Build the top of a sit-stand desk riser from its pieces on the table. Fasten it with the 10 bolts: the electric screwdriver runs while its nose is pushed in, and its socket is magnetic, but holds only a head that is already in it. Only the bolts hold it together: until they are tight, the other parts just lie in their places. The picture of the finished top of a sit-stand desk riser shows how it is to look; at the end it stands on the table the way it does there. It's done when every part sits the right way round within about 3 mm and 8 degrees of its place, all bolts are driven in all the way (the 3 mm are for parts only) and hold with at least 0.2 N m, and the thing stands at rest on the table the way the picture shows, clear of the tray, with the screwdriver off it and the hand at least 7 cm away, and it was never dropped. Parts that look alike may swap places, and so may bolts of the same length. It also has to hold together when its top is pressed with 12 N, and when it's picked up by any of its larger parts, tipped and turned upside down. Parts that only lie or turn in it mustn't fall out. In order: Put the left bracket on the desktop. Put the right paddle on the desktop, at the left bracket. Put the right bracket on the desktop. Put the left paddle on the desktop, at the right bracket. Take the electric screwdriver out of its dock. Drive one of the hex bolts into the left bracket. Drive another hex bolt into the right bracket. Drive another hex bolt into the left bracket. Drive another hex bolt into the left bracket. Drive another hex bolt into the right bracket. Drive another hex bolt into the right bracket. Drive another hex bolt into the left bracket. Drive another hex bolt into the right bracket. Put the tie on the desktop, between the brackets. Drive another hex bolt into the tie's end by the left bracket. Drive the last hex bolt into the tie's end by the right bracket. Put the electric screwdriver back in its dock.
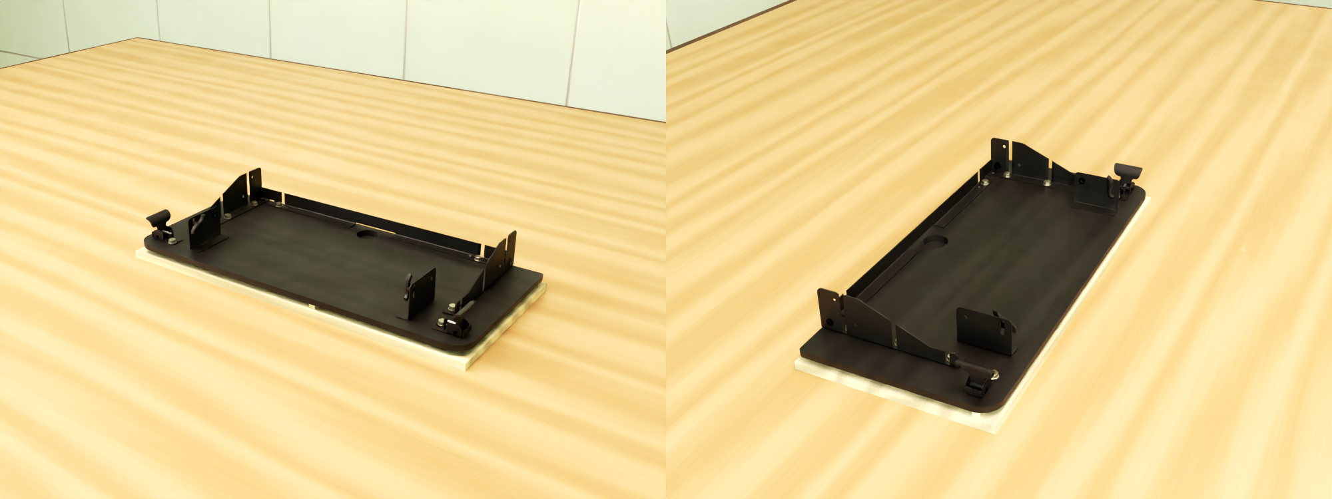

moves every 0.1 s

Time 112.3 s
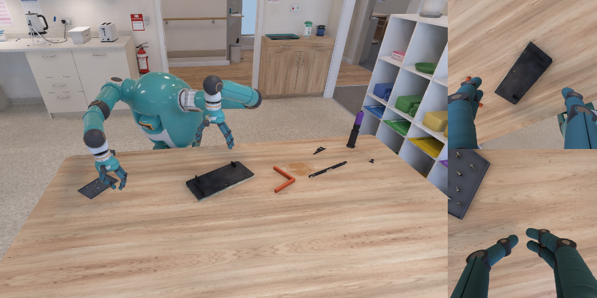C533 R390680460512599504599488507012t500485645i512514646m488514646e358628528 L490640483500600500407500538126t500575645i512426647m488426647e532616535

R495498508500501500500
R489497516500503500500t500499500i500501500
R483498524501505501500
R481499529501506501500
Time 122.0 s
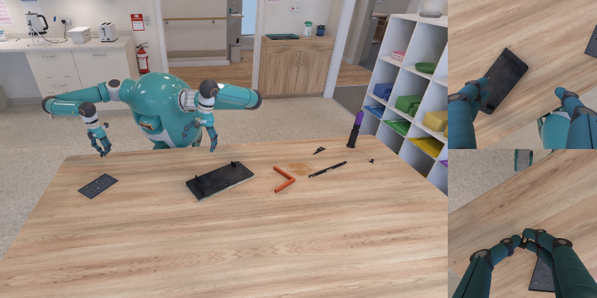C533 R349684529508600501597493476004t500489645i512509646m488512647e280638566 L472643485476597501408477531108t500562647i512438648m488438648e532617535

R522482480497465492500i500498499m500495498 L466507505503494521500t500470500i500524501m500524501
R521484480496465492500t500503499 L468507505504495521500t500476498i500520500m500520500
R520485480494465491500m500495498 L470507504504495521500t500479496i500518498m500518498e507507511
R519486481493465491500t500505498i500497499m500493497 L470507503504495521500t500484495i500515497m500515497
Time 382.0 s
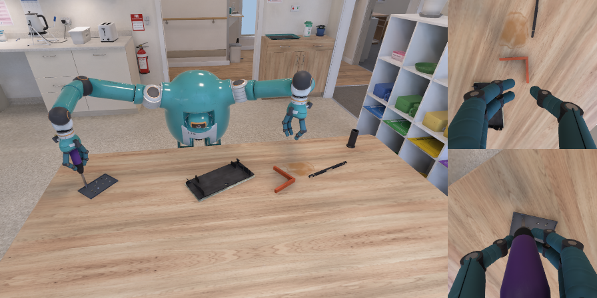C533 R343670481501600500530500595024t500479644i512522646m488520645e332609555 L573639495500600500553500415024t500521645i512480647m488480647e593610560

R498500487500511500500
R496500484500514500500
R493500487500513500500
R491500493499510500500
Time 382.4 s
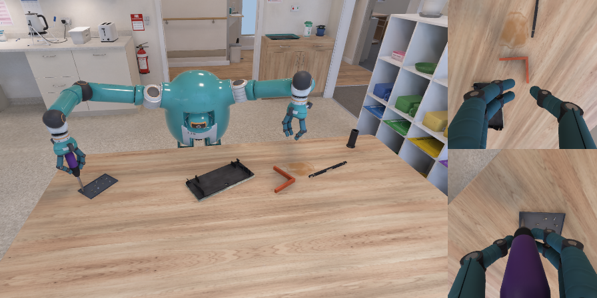C533 R341670475501600500547499588024t500479644i512522646m488520645e333613550 L573639494500600500553500415024t500521645i512480647m488480647e593610560

R491500498499506500500
R493500501
R495499501
R497498500500500501500
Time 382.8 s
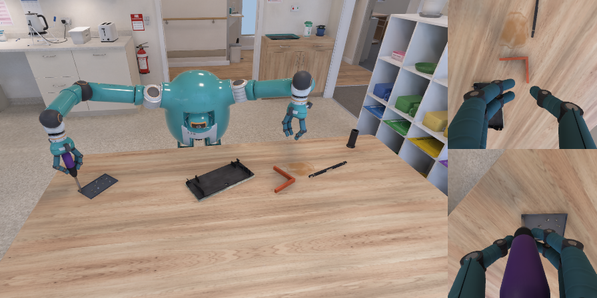C533 R338670475501600500550500587024t500480644i512522646m488520645e333613550 L573639495500600500553500415024t500521645i512480647m488480647e593610560

R502494499501498503500
R508489498501495506500
R518490497503489512500
R527495496506483518500
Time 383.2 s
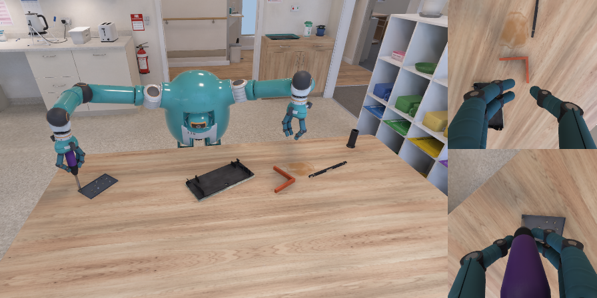C533 R343667475488599503539502592024t500479644i512522646m488520645e334614547 L573639495500600500553500415024t500521645i512480647m488480647e593610560

R532501494508480520500e513513469
R532504494510480520500
R532508494512480520500
R531511495514481520500e525510463
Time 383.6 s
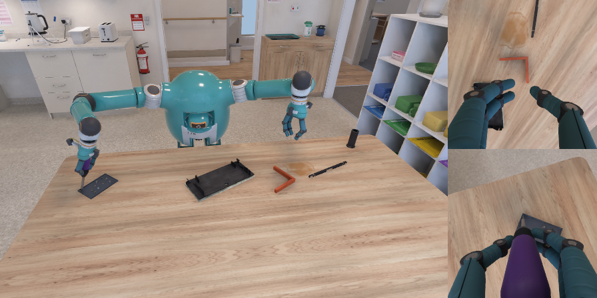C533 R355670472457590510511495599024t500480644i512522646m488520645e341621533 L573639494500600500553500415024t500521645i512480647m488480647e593610560

R528513495514482519500e529500465 Le500500500
R525514495515484517500e531492468
R524518497517485517500e536491467 Le499504499
R524516496517485517500e543488467
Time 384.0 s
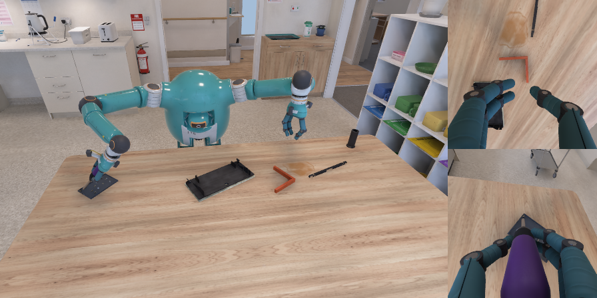C533 R366677470432572515491471595024t500479644i512522646m488520645e355619518 L573640494500600500553500415024t500521645i512480647m488480647e593609561

R522522498520486518500e548497467 Le500504499
R521520496520487518500e553499469
R518524499520490516500e550510474
R515517498516492513500e543509481 Le500501500
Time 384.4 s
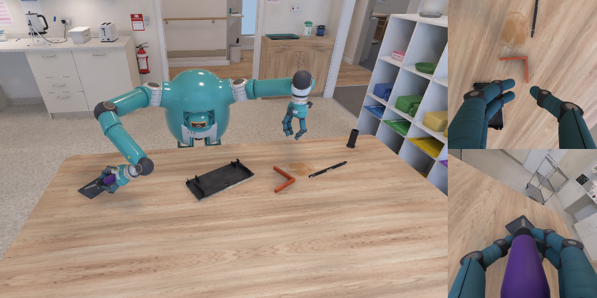C533 R374684469414547519486442581024t500479644i512521646m488520645e376619505 L573639494500600500553500415024t500521645i512480647m488480647e593609561

R509518500512495509500e532512487
R505512499507497505500
R503505499504498502500e512503496
R501504501502499501500
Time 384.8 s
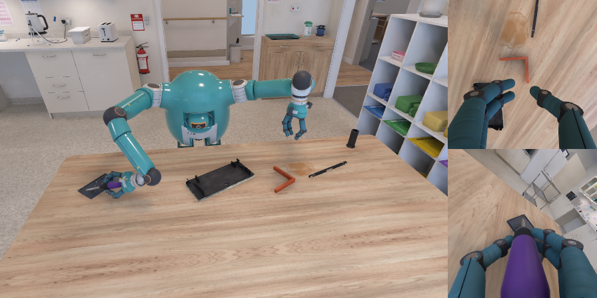C533 R376689469410538519488433573024t500479644i512521646m488520645e387623501 L573639494500600500553500415024t500521645i512480647m488480647e593610560

hold
hold
hold
hold
hold
Rt500528486
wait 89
R499499500
R495499500e500497500
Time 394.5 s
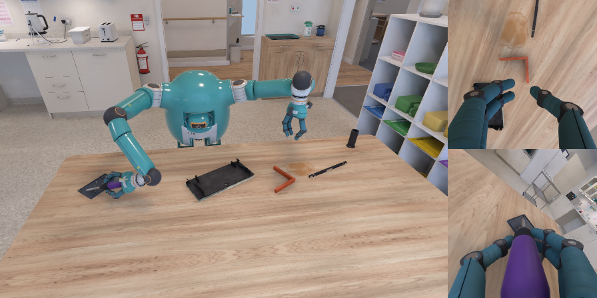C533 R376689469410538519488433573024t500479644i512521646m488520645e387623501 L573639494500600500553500415024t500521645i512480647m488480647e593610560

R491500500e499494501
R487501500e497493501
R487501501 Le500502499
R491500501
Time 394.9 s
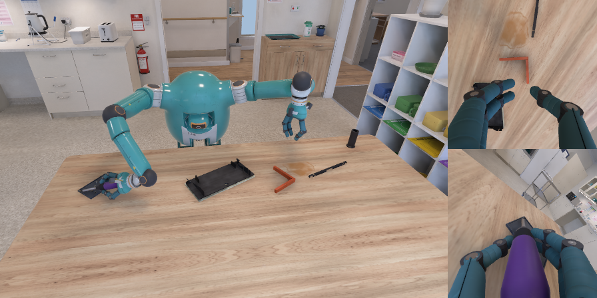C533 R371690469410538520488433573024t500479644i512521646m488520645e386621502 L573640494500600501553500415024t500521645i512480647m488480647e593611560

R496499500
R498504502
hold
hold
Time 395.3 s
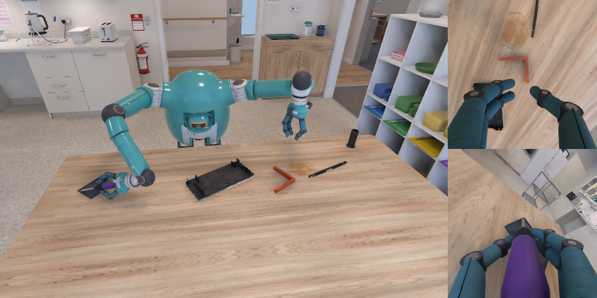C533 R369690469410538519488433573024t500479644i512521646m488520645e385621502 L573639494500600500553500415024t500521645i512480647m488480647e593610560

R500499500
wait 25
R500500500
R499500500
R498500500
R498500501
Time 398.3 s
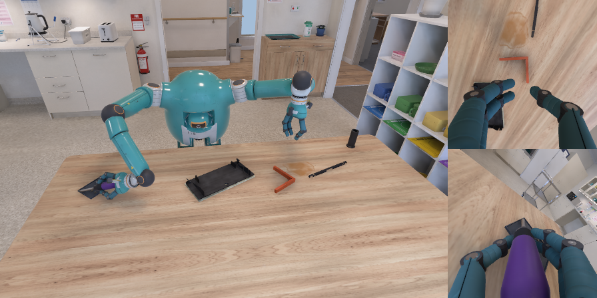C533 R369691469410538519488433573024t500480644i512521646m488520645e385621502 L573639494500600500553500415024t500521645i512480647m488480647e593610560

R498500502
hold
R499499501
R499499501
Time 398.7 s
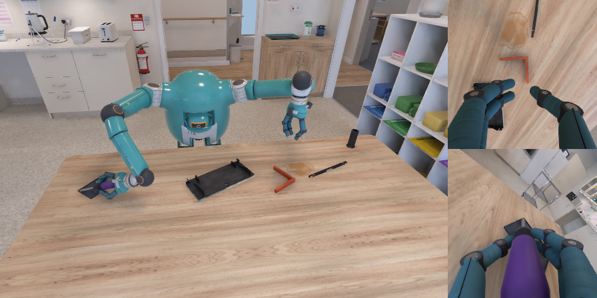C533 R368691470410538519488433573024t500479644i512521646m488520645e384621502 L573639494500600500553500415024t500521645i512480647m488480647e593610560

R498499501
hold
R499499501
hold
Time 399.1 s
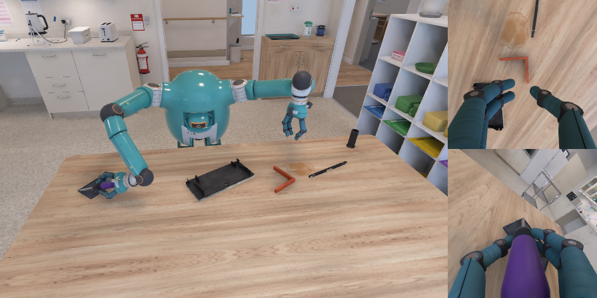C533 R368691470410538519488433573024t500479644i512521646m488520645e384620502 L573639494500600500553500415024t500521645i512480647m488480647e593610560

hold
hold
hold
hold
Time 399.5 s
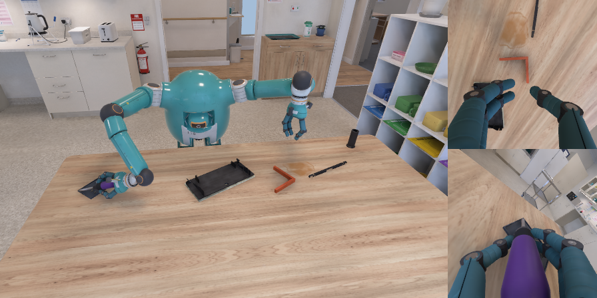C533 R368691470410538519488433574024t500479644i512521646m488520645e383620502 L573639494500600500553500415024t500521645i512480647m488480647e593610560

hold
hold
hold
hold
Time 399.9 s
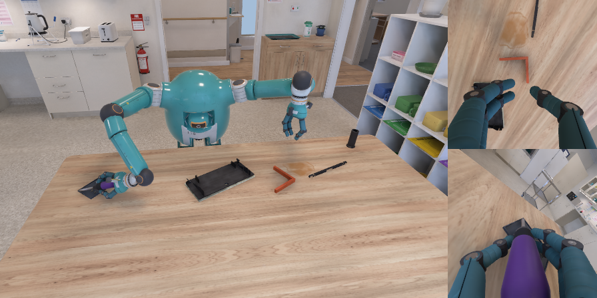C533 R367691470410538519488433574024t500479644i512521646m488520645e383620502 L573639494500600500553500415024t500521645i512480647m488480647e593610560

hold
hold
hold
hold
hold
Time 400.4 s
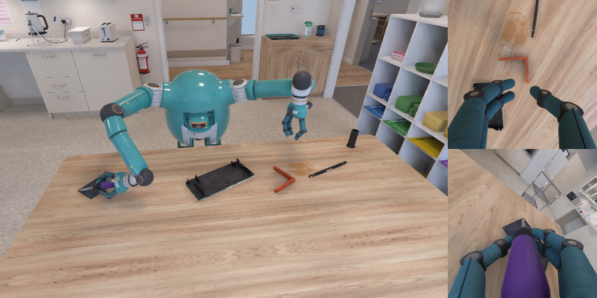C533 R367691470410538519488433574024t500479644i512521646m488520645e383620502 L573639494500600500553500415024t500521645i512480647m488480647e593610560

hold
hold
hold
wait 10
R500499500499501500500
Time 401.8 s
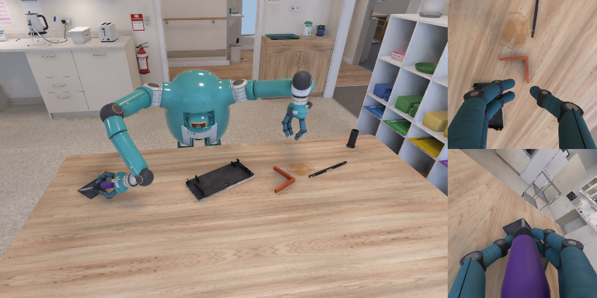C533 R367691470410538519488433574024t500479644i512521646m488520645e383620502 L573639494500600500553500415024t500521645i512480647m488480647e593610560

R499499500494503501500
R499499499489505503500
R499500499484507504500
R499500500480508505500
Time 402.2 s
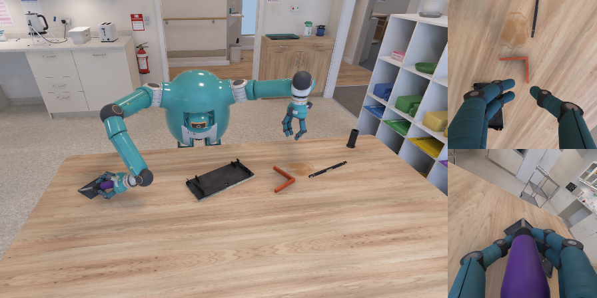C533 R367691470410538520497448585024t500480644i512521646m488520645e383621502 L573639494500600500553500415024t500521645i512480647m488480647e593610560

R499499500478509505500
R499499500478509505500
R499499500478509505500
R499500501478509505500
